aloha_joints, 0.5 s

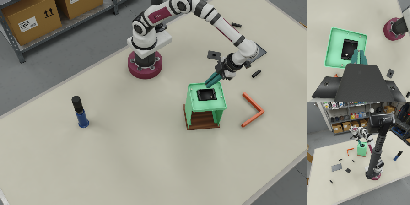R joints -16 36 77 -51 112 98, 375 47 982, -31 -35 -89, -88 46 13, 6. Camera 899 -643 2135, -43 33 -84, 61 79 0
[-0.282, 0.620, 1.343, -0.882, 1.950, 1.712, 0.08]

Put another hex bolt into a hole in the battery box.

[-0.262, 0.647, 1.403, -0.911, 1.835, 1.888, 0.00]
